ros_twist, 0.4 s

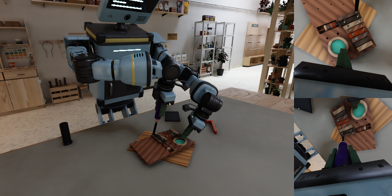R 479 -31 186, -34 1 -94, 92 -20 -34, 34. L 533 73 44, -34 -41 -84, -76 64 0, 0. Base. Camera 1022 -445 472, -80 51 -31, 55 83 -3

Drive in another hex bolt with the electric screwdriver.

right_twist: {linear: {x: -0.020, y: 0.002, z: 0.007}, angular: {x: 0.00, y: -0.14, z: 0.00}}
right_gripper: {position: 0.020}
left_twist: {linear: {x: 0.000, y: 0.000, z: 0.000}, angular: {x: 0.00, y: 0.00, z: 0.00}}
left_gripper: {position: 0.000}
cmd_vel: {linear: {x: 0.000, y: 0.000}, angular: {z: 0.000}}
